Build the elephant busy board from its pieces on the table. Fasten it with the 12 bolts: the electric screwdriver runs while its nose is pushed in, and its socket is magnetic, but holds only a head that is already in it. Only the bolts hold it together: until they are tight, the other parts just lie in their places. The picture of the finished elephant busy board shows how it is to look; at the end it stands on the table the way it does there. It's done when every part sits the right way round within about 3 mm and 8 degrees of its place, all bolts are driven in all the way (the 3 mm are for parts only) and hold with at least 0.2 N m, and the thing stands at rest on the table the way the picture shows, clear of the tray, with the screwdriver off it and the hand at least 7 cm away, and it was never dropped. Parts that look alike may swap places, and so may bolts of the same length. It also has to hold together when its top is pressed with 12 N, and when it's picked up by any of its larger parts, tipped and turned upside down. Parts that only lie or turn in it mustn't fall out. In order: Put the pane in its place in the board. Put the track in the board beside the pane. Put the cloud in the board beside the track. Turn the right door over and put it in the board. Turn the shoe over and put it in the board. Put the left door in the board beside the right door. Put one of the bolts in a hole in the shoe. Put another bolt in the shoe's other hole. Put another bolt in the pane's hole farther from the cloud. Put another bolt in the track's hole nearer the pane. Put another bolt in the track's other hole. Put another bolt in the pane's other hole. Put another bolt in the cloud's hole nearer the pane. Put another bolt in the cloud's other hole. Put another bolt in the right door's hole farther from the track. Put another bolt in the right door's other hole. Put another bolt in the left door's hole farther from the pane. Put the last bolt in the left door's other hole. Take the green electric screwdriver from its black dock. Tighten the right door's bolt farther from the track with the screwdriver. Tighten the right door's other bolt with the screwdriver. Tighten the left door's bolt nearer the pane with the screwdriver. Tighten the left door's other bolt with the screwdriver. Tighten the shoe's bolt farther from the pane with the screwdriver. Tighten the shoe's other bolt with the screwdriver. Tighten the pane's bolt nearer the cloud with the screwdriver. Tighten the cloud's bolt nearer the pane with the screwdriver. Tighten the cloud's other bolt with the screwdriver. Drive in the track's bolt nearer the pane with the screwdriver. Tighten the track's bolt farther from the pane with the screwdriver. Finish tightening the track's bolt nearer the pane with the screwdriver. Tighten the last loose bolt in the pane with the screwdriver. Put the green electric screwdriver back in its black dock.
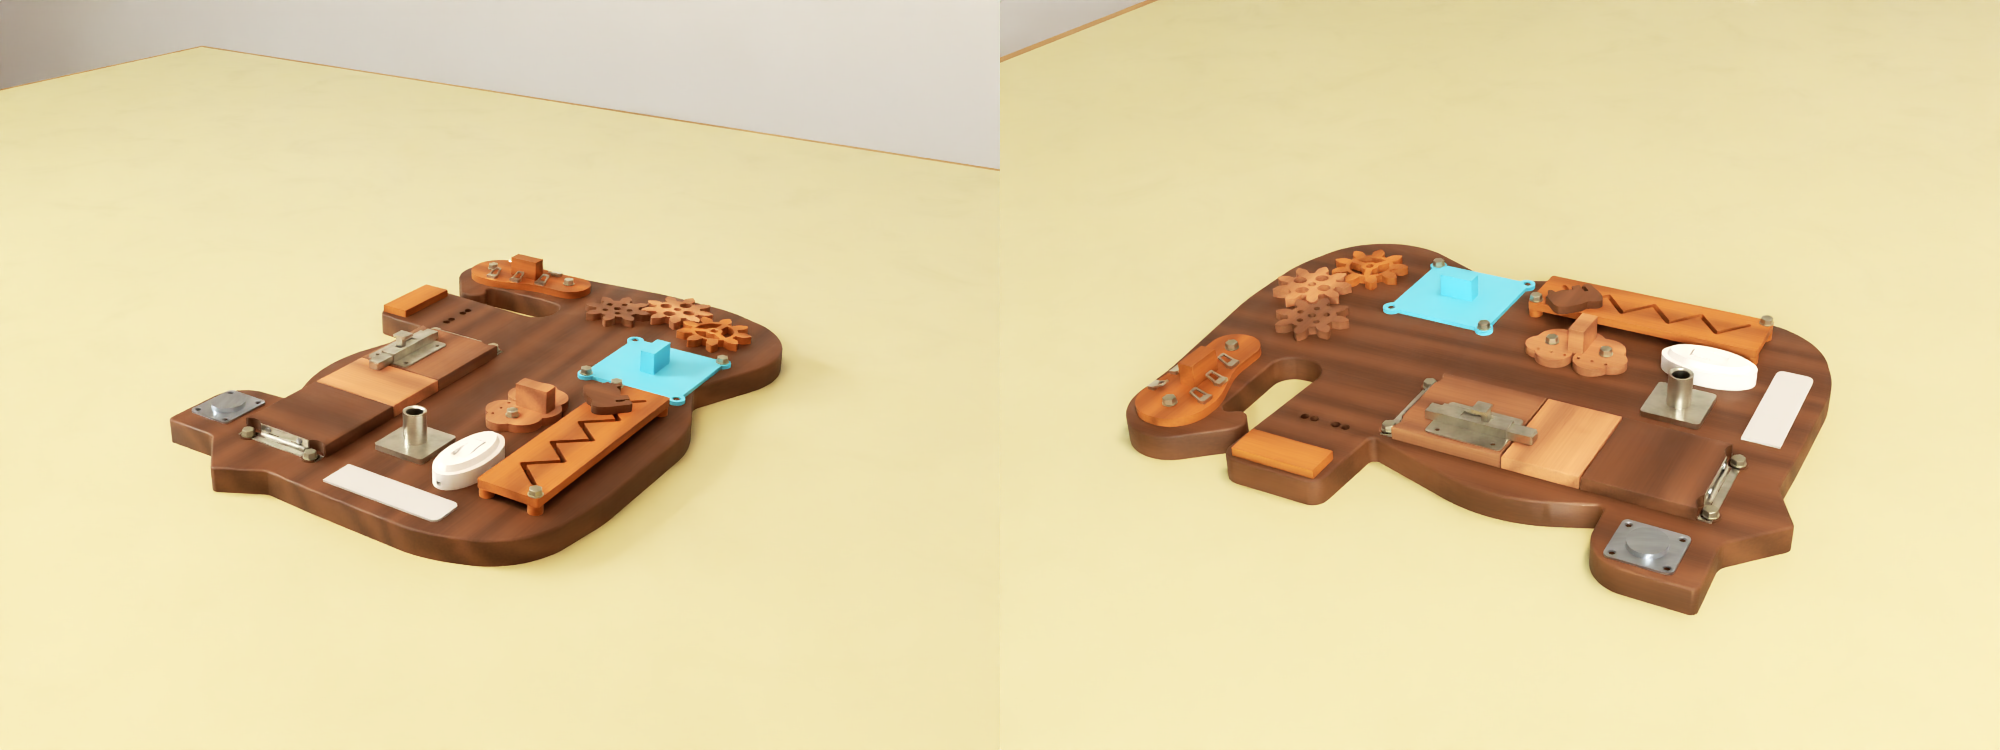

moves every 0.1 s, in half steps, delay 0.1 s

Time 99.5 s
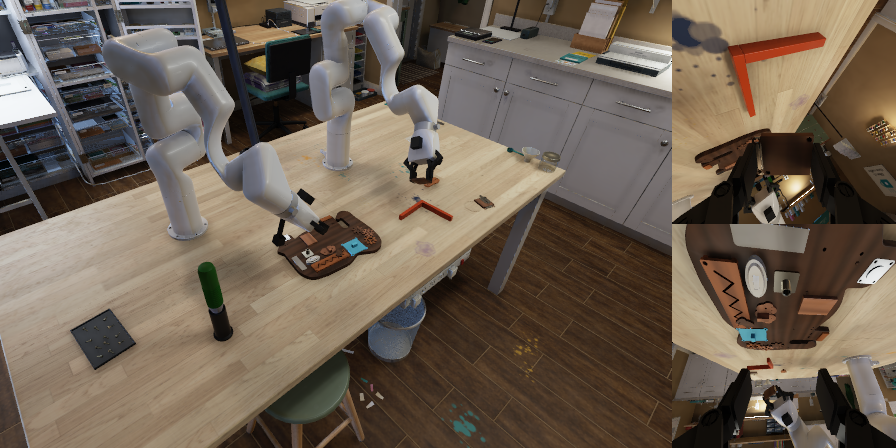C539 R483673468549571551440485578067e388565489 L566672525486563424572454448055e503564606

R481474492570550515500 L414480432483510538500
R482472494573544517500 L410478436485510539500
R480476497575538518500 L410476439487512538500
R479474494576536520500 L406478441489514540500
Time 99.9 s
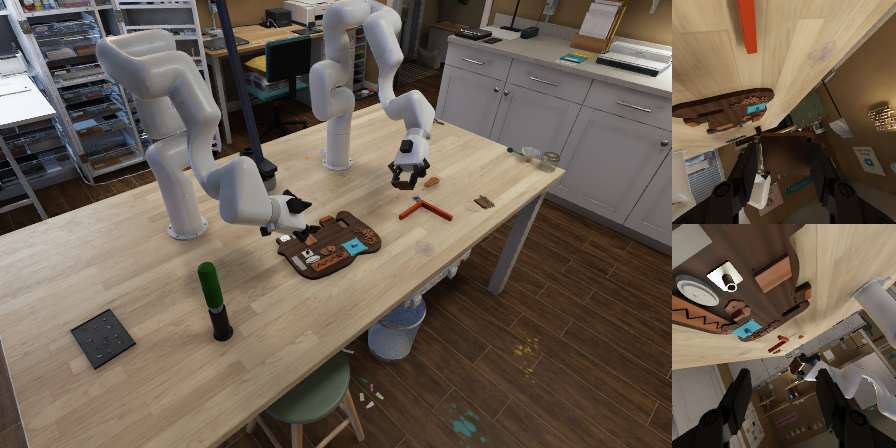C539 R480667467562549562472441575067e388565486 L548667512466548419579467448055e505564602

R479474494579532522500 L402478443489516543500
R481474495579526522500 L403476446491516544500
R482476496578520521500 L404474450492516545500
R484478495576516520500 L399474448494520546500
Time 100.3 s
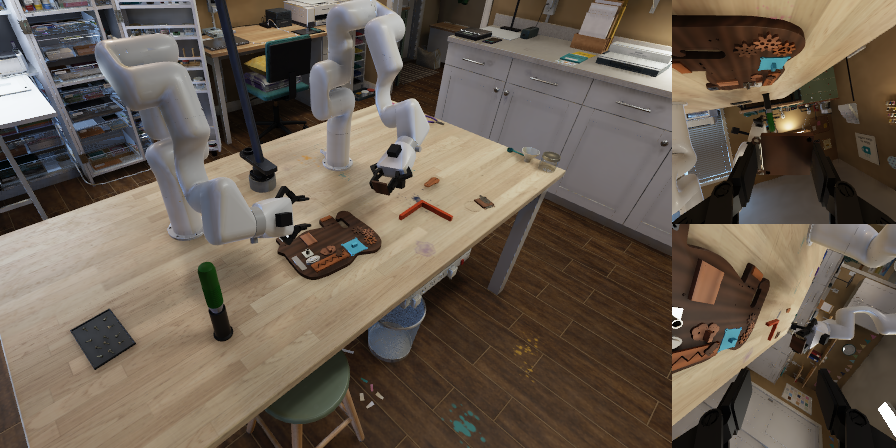C539 R475660466571521567500404530067e391566480 L525662499443527422579491439055e510565596

R487482500568510518500 L403476451496520548500
R500486510553504514500 L411480455498518544500
R519490525538502510500 L418486455499516537500
R534494537520500503500 L435492459499512524500
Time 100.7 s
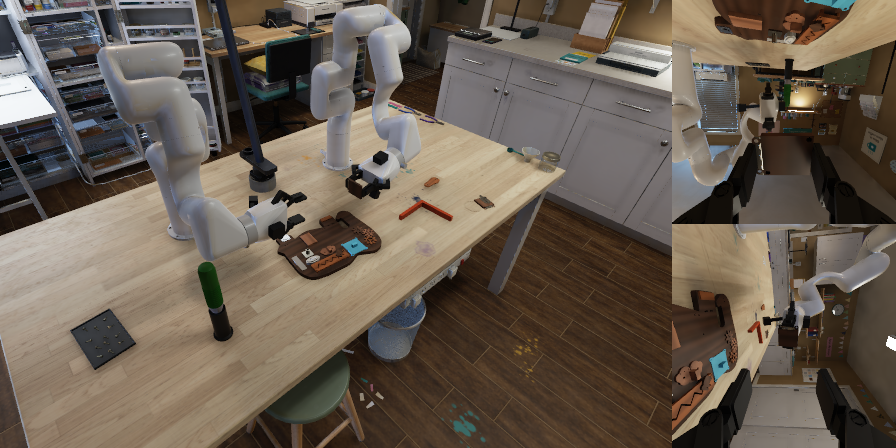C539 R475657466574503567511401493067e395569475 L508658490429508430571511430055e515568585

R539498538509500502500 L445498464499508514500
R530502529 L455502467499502507500
L460506466499500504500
L471506472
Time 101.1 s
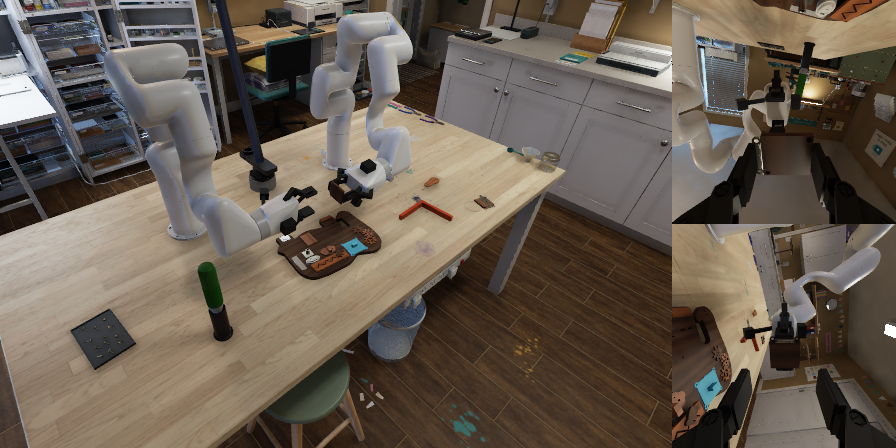C539 R482657473574500568512402487067e397569476 L496657481425500433566517426055e516571579

L487504487
hold
R500500500
hold
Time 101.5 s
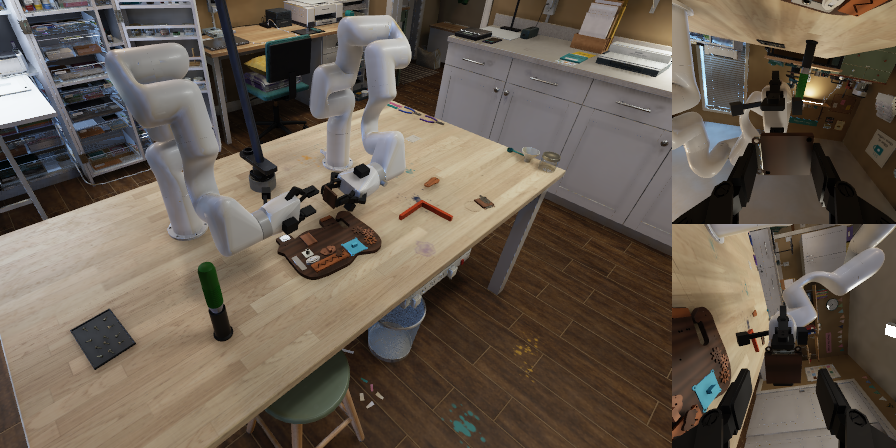C539 R482657473574500567512402487067e396569476 L495658480426500433566517427055e516571578

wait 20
R506500505
R519500515
R530500524
R528502522
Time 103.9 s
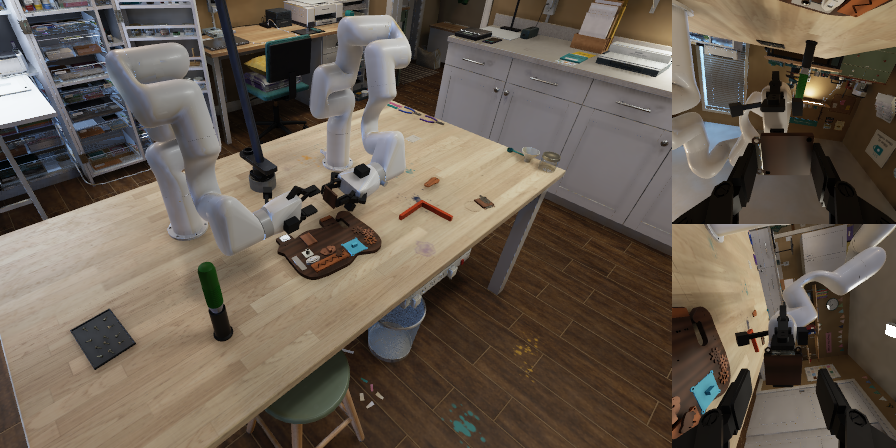C539 R485657476574500567512402487067e397569476 L495658480426500433566517427055e516571578

R522502517
R513502513499502502500
R510500510
R507500508
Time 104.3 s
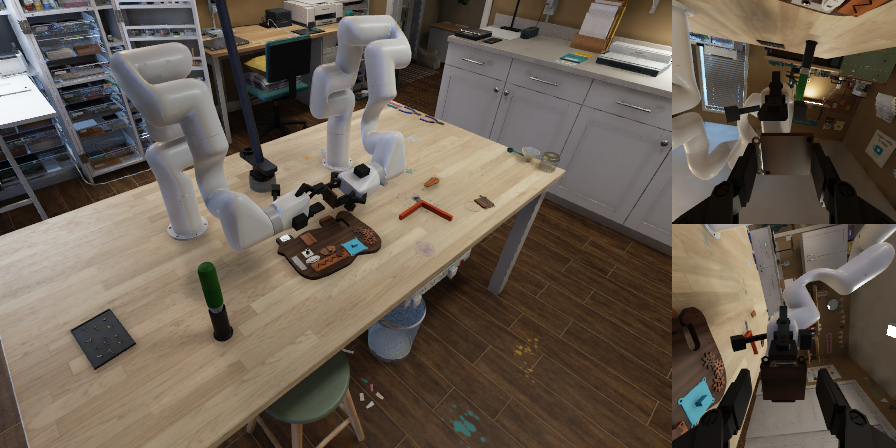C539 R488657478574501567512402487067e398569477 L495658480426500433566517427055e516571578

R505500504
hold
R502500501
R500500503
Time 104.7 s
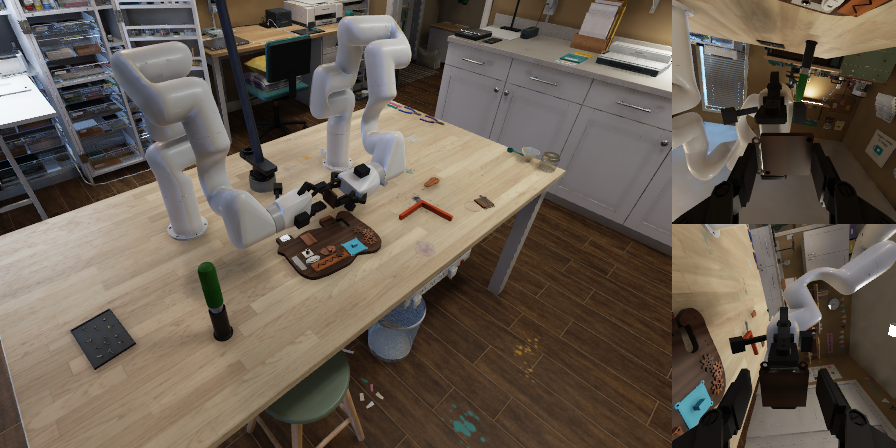C539 R489657479574501567512402487067e398569478 L495658480426500433566517427055e516571578

hold
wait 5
R500500500500500500472
hold
hold
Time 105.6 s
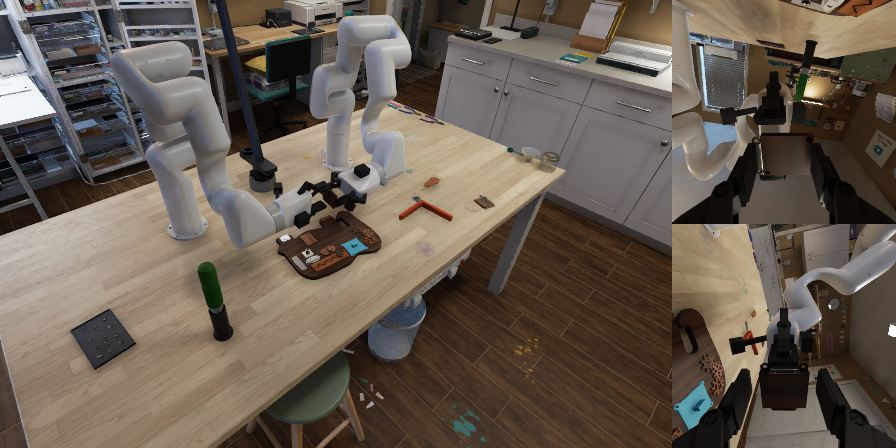C539 R489657480574501567512402487067e398569478 L495658480426500433566517427055e516571578

hold
hold
hold
hold
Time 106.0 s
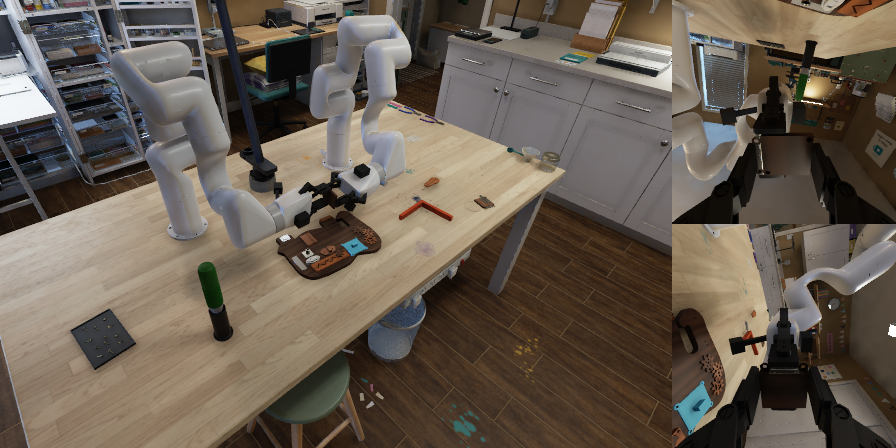C539 R489657480574501567512402487050e398569478 L495658480426500433566517427055e516571578

hold
hold
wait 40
L500498500500500500515
hold
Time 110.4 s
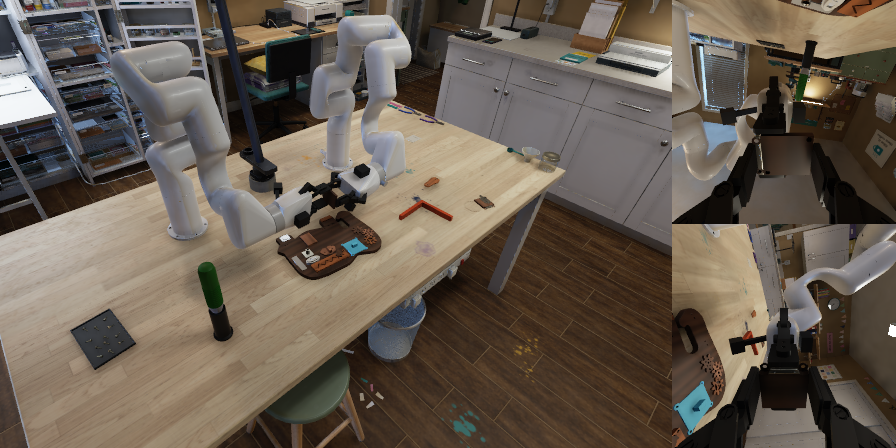C539 R489657480574501567512402487050e398569478 L495658480426500433566517427055e516571578

hold
hold
hold
L500502500
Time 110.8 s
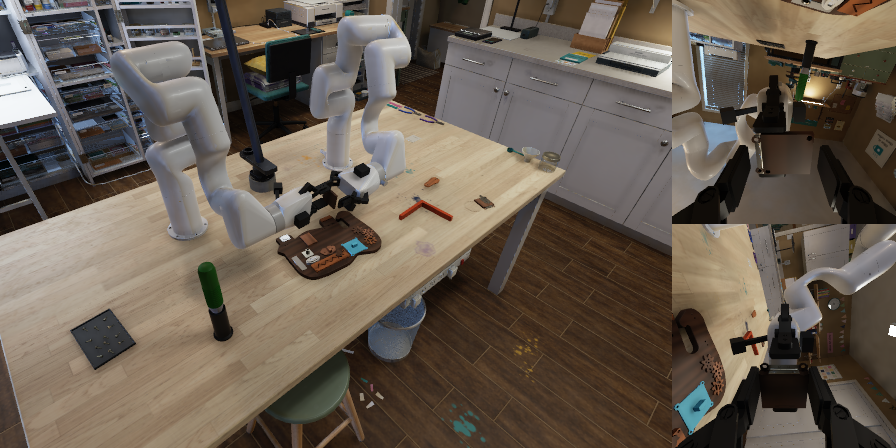C539 R489657480574501567512402487050e398569478 L495658480426500433566517427070e516571578

hold
hold
hold
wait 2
L511500509
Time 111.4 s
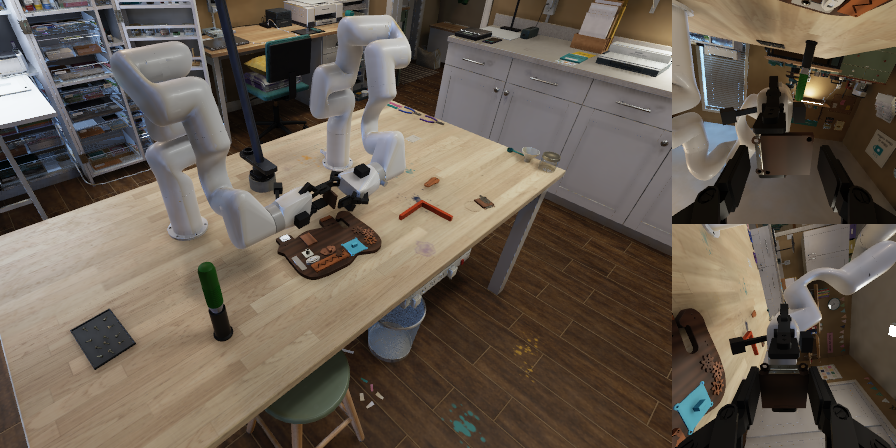C539 R489657480574501567512402487050e398569478 L495658480426500433566517427070e516571578

L530500524
R493502489496500499500 L547502537502498497500
R480506474488498498500 L550504547503498492503
R485512465472498500500 L557510553506492479503
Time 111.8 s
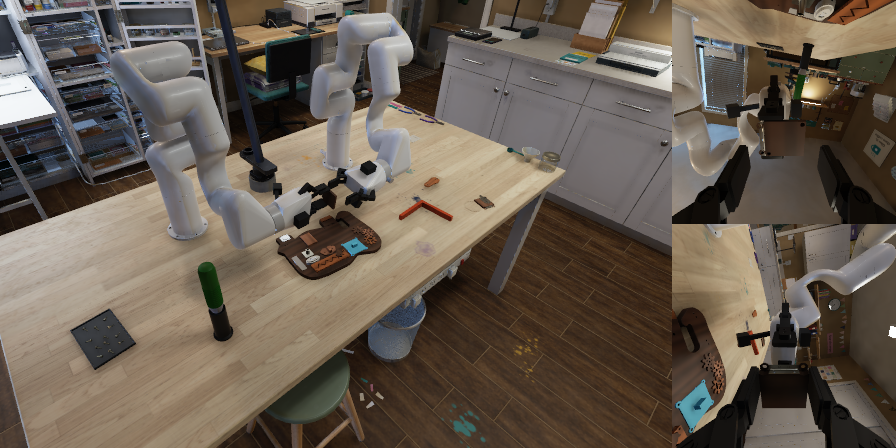C539 R487658476574504567512401493050e397569478 L504659488427504432568516428070e516570582

R507522472453496501500 L570518563510488467483
R525528484442492502500 L578522569514484457500
R524532489438490504500 L578526569518484455468
R521528489436488503500 L582522570520484452500
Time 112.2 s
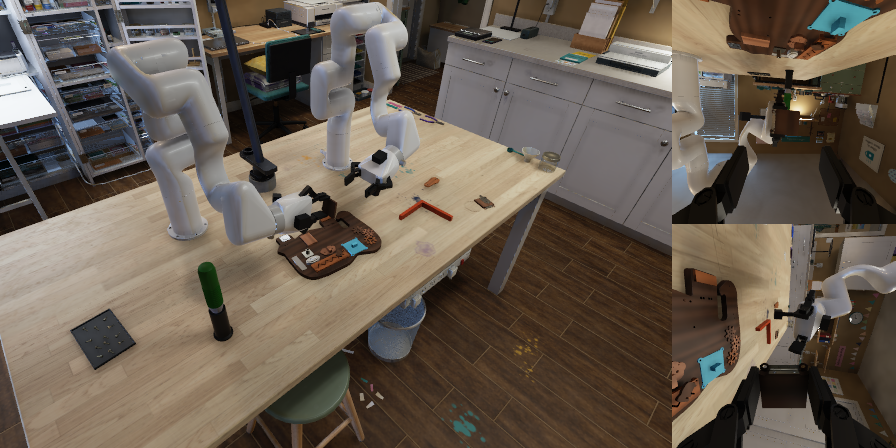C539 R491664473570531564512406533050e395567481 L519663502440530426578501437061e509565596

R519530489435484505500 L585520573523486452474
R512530492437482506500 L583520573524486453500
R505530494441478507500 L577520571525488456500
R497530495440474508500 L575520572528490455500
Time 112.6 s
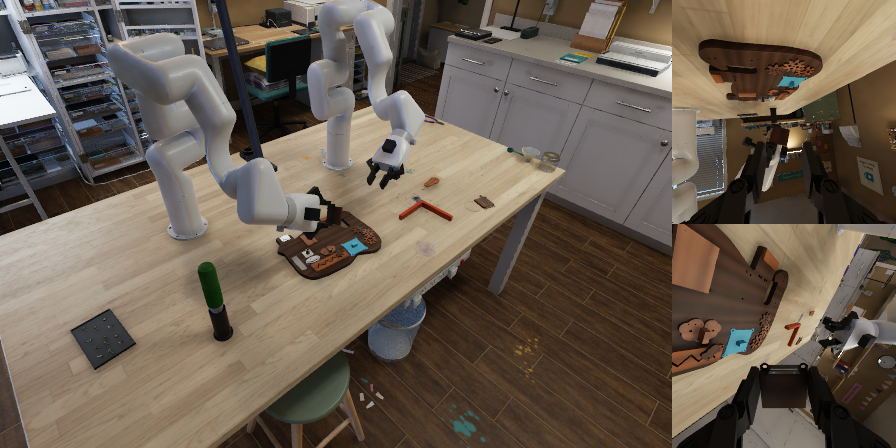C539 R493670471561556556508426567050e392566486 L534667515459555428581487443040e497564610

R489530494443472511500 L575518572531492458500
R481530498444470512500 L575520572534492460500
R473534499446466513500 L583522573537492463500
R465530503449462516500 L579522570538496469500
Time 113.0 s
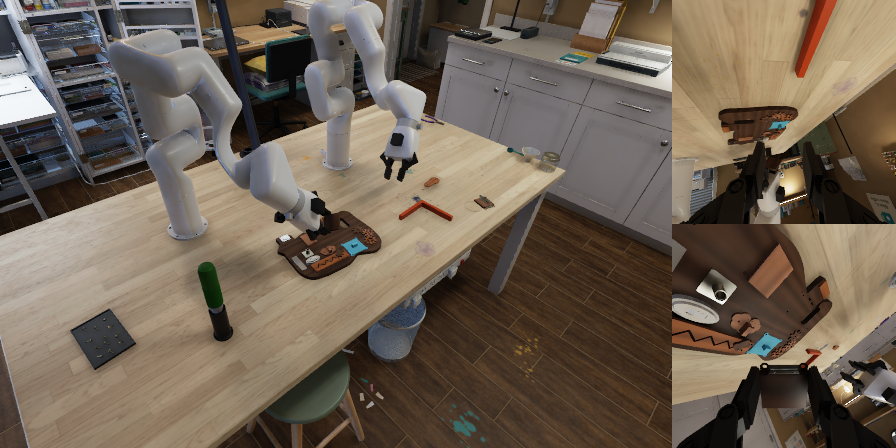C539 R489676470546579541494457590050e390565489 L550671530481578441579477444040e489565615

R456530501451460520500 L579518570541496471500
R449532506455460521500 L578518569543498475500
R441532507457458522500 L578524572545500482500
R434532512459456526500 L583524573546500488500
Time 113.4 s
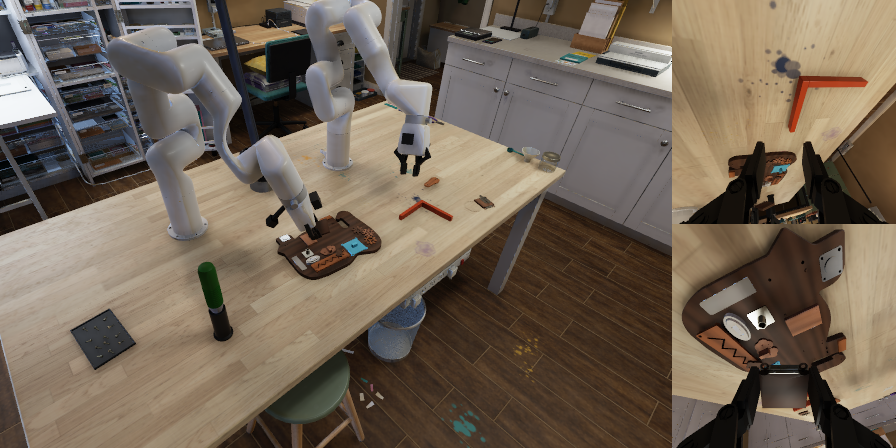C539 R479682470525594522471485594050e387564492 L566675545496594466576481438040e490565611

R430530511462454529500 L583524573545500492500
R435534508469460526500 L575522567541502497500
R446538503476468524500 L564528561537502499500
R463540504485478516500 L545534543528502500500
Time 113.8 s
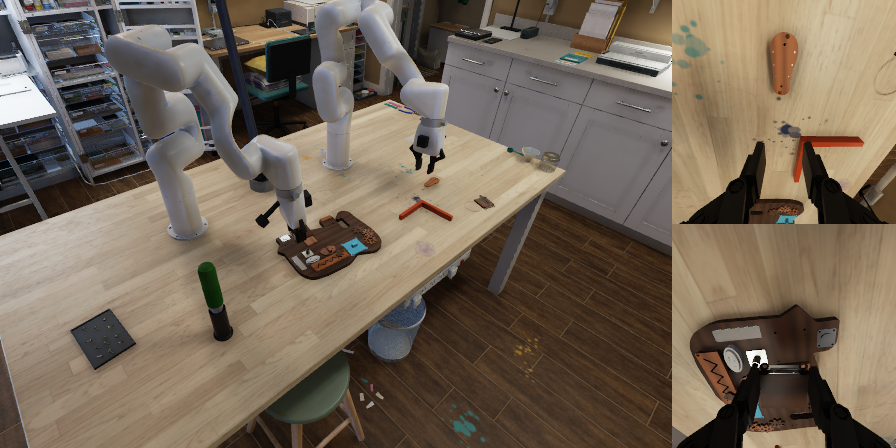C539 R467689471504600504446499584050e385564494 L582680559499600493576496435040e501564604

R482538504493490509500 L522540520
R493530502498496503500 L509534507507500501500
R500518500
R500508500
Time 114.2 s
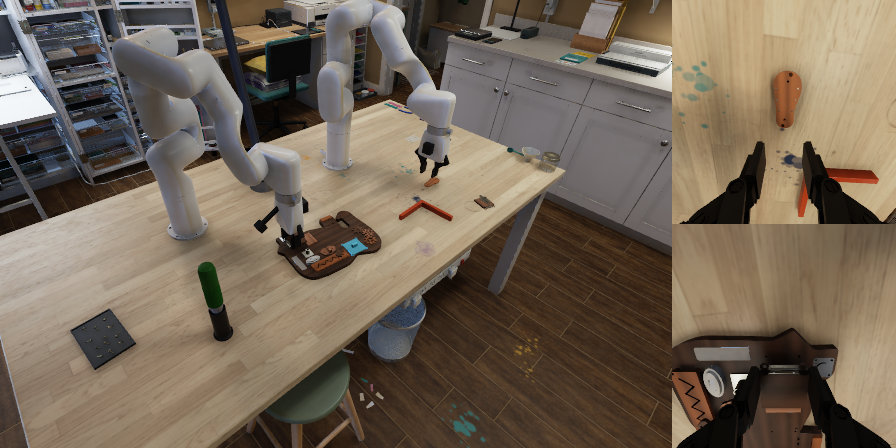C539 R465694472500600500442500581050e389565492 L585686562499600500575501434040e508564601

hold
R498502499
R498502499
R498504499
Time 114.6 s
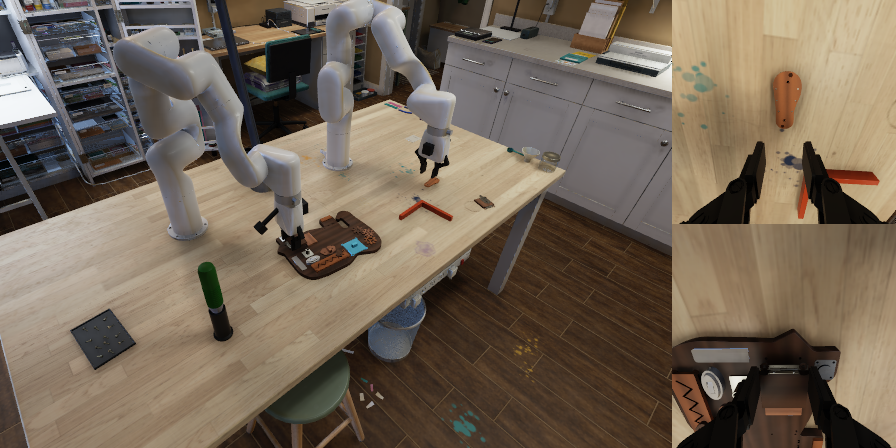C539 R464695472500600500442500581050e390565492 L585686562499600500575501434040e508564601

R500502500
hold
hold
hold
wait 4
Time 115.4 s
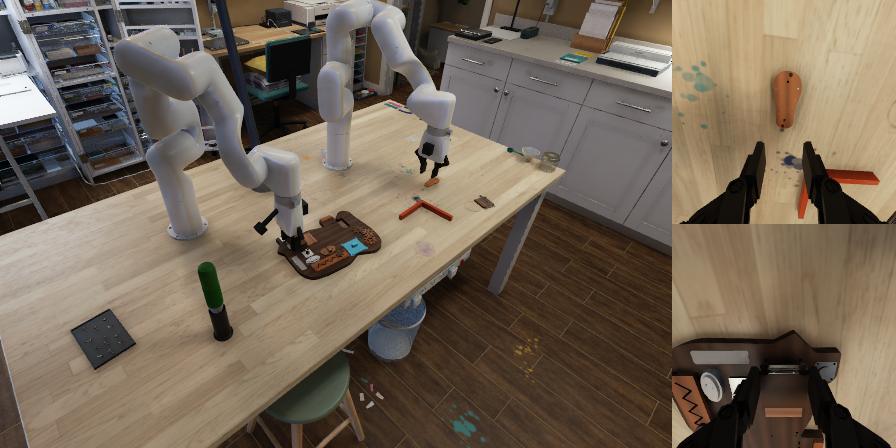C539 R464695472500600500442500581050e390565492 L585686562499600500575501434040e508564601

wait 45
R500502500
R500510500
R501520498
R501522498498500499500
hold
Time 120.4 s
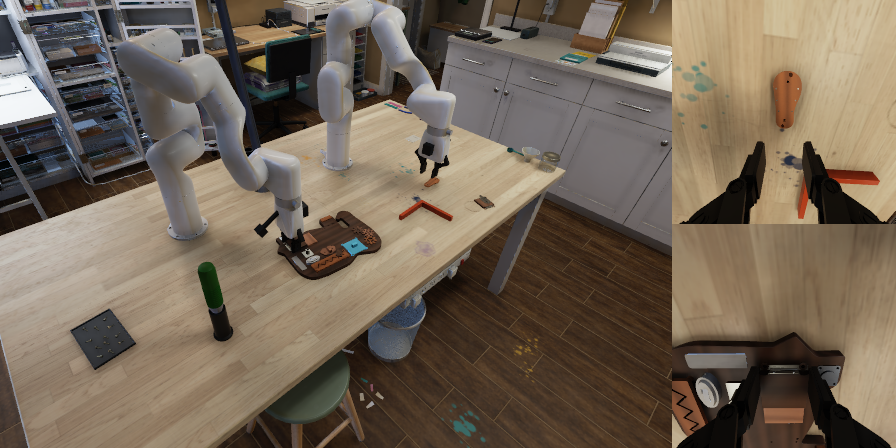C539 R465699471501600500442500581050e393565491 L585686562499600500575501434040e508564601

R499504502
hold
hold
hold
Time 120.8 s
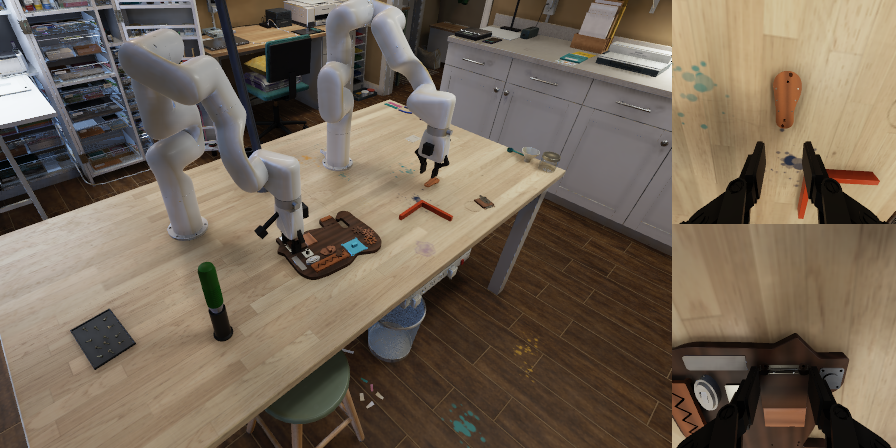C539 R465699472501600500442501581050e393565491 L585686562499600500575501434040e508564601

hold
R498502499
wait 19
L503508502
L510528510
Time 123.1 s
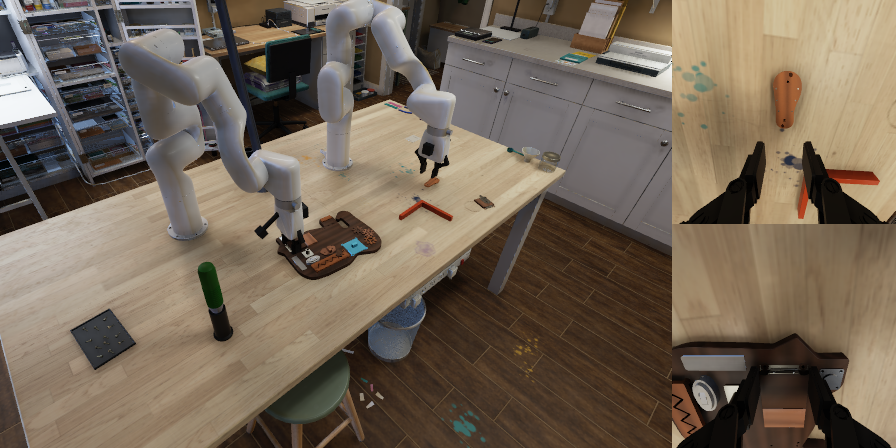C539 R465699472501600500442501581050e393565491 L585686562499600500575501434040e509564601

L512546517501502498500
L512548517
L510538510
L507528508
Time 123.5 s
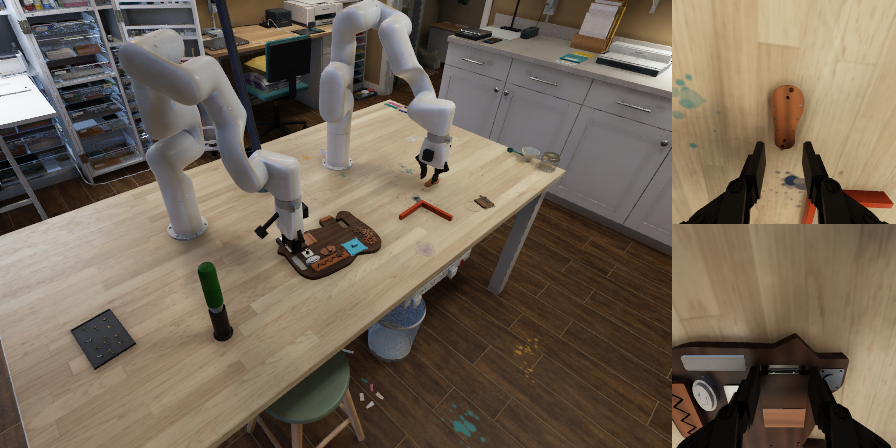C539 R465699472501600500442501581050e393565491 L587696565499600501575501433040e516566599

L502520504
L500512503
L499508502
L501504498
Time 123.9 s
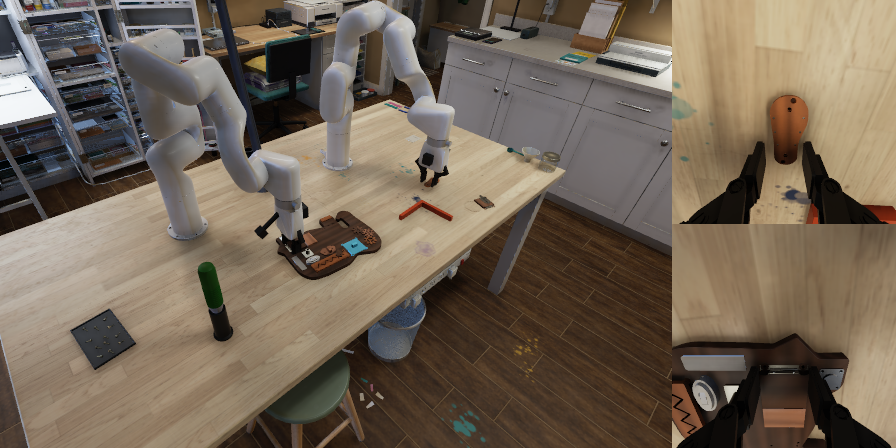C539 R465699472501600500442501581050e393565491 L587698566500600501575501434040e519566598

L500504497
hold
hold
L500502500
hold
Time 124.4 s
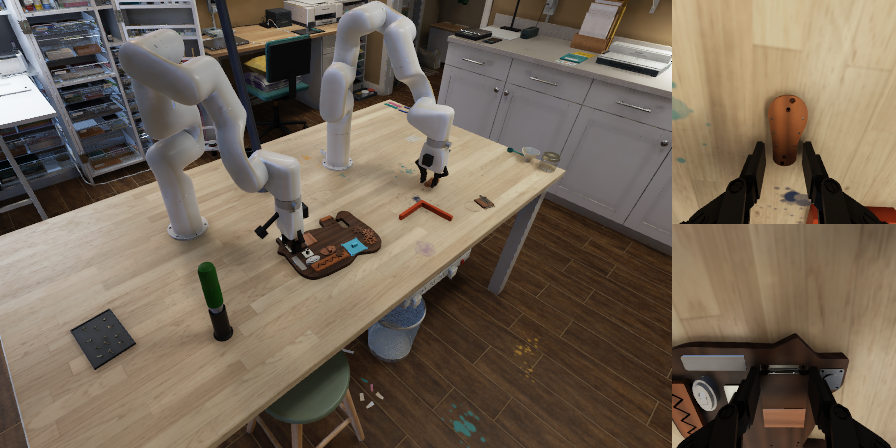C539 R465699472501600500442501581050e393565491 L587699565500600500575501433040e519567598

hold
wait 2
L500500500500500500474
hold
hold
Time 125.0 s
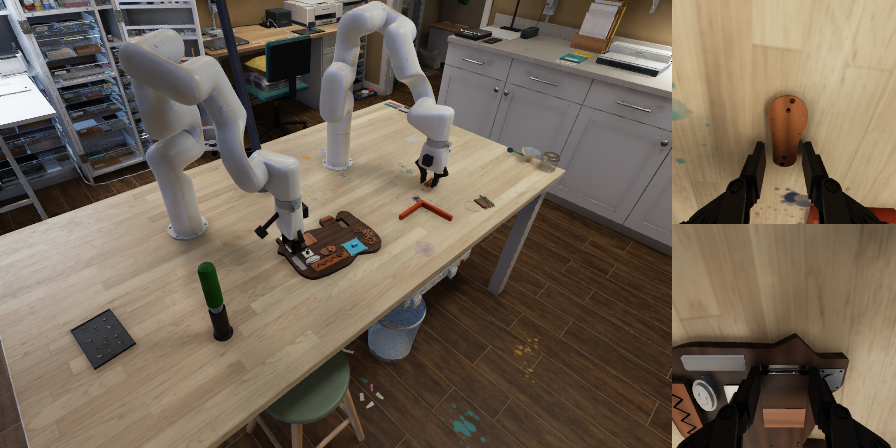C539 R465699472501600500442501581050e393565491 L587699566500600501575501434032e520567598

hold
hold
hold
hold
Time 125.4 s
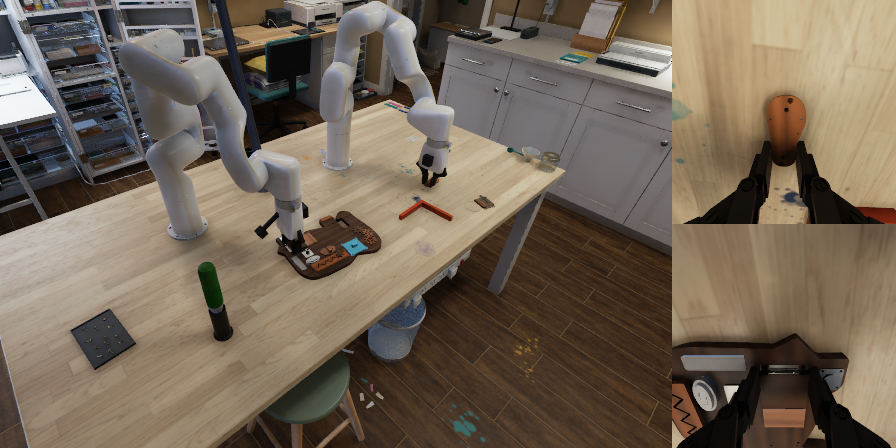C539 R465699472501600500442501581050e393565491 L587699565500600501575501434026e520567598

hold
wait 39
R498502499500502500514
R498502499500502500508
hold
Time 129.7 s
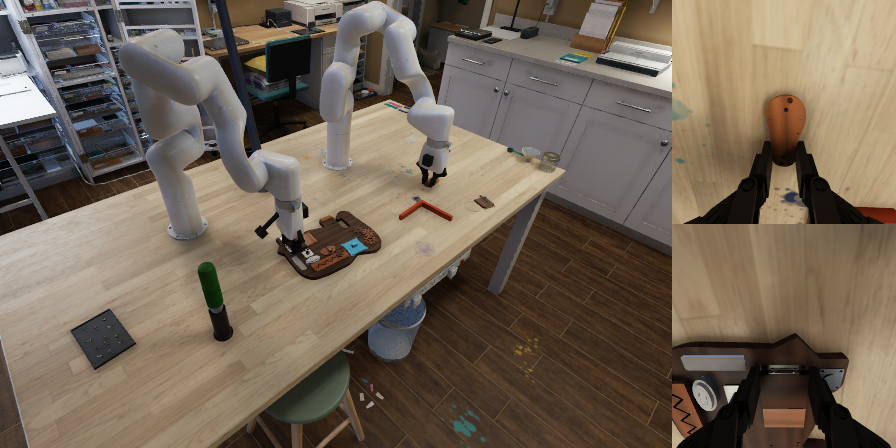C539 R465699472501600500442500582052e393565491 L587699566500600501575501434025e520567598

hold
R503498500500500500497 L500498500
L498480499
L497456498500498500500
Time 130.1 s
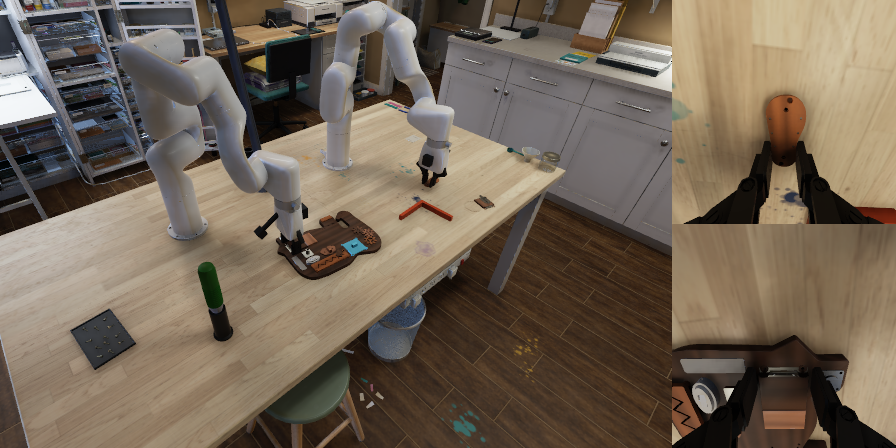C539 R464699472501600500442500582056e393566490 L587699566499600501575501434025e518566598

L487442484492488501500
L468446467480476502500
R500494500 L450458447471462505500
R502486501500500500505 L440470437467454507500
